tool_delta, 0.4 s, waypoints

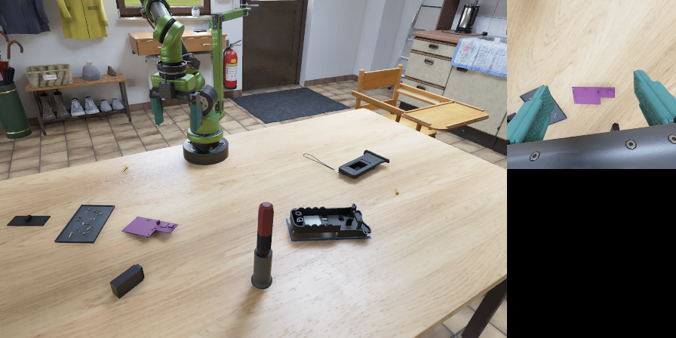R -188 329 773, -1 100 4, 96 2 -26, 94. Camera 584, 2 52 86, 100 -3 0

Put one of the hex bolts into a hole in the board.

R431423545514519551500
